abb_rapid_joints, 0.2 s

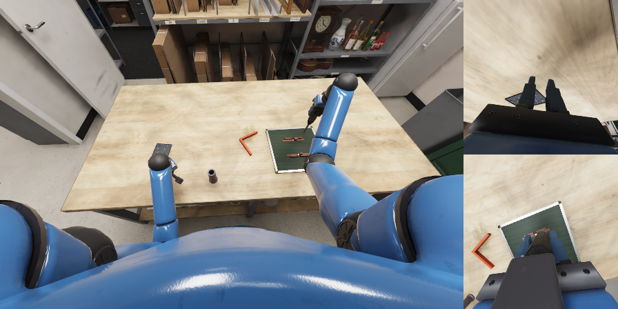R joints 24 42 81 5 -103 -13, 662 -459 225, 33 -6 -94, -17 -99 0, 37. L joints 7 -5 120 -11 -98 30, 444 300 65, 26 22 -94, -64 77 1, 24. Torso joints 636. Base. Camera 99 -4 787, 52 -3 -86, -6 -100 0
T_ROB_R: MoveAbsJ [24.5,41.9,80.9,5.1,-103.4,-12.8], vmax, fine, tool0;
T_ROB_R: g_MoveTo 37.3;
T_ROB_L: MoveAbsJ [6.7,-5.2,120.0,-10.9,-97.8,30.1], vmax, fine, tool0;
T_ROB_L: g_MoveTo 23.8;
Set_torso [636.5];
Set_base [0.0,0.0,0.0];

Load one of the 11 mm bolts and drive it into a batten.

T_ROB_R: MoveAbsJ [24.4,41.9,81.2,5.1,-103.6,-12.7], vmax, fine, tool0;
T_ROB_R: g_MoveTo 27.2;
T_ROB_L: MoveAbsJ [7.4,-4.1,118.9,-10.7,-98.0,31.3], vmax, fine, tool0;
T_ROB_L: g_MoveTo 7.8;
Set_base [0.0,0.2,0.0];
